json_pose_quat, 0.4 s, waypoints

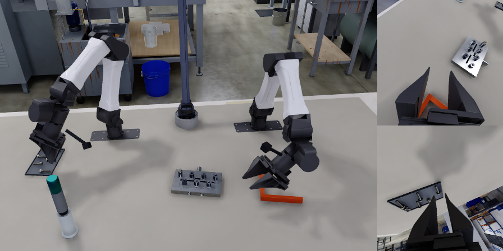R 266 -489 61, 19 -50 -84, 96 -7 26, 23. L 466 160 89, 21 -73 -65, -96 -26 -1, 45. Camera 1211 -80 847, -81 6 -58, 8 100 -1
{"right": {"position": [0.266, -0.489, 0.061], "rotation": [0.261, 0.724, 0.631, -0.097], "gripper": 0.023}, "left": {"position": [0.466, 0.160, 0.089], "rotation": [0.250, 0.720, -0.552, 0.337], "gripper": 0.045}}

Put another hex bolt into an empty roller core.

{"right": {"position": [0.162, -0.533, 0.049], "rotation": [0.251, 0.725, 0.577, -0.280]}, "left": {"rotation": [0.250, 0.720, -0.553, 0.337]}}
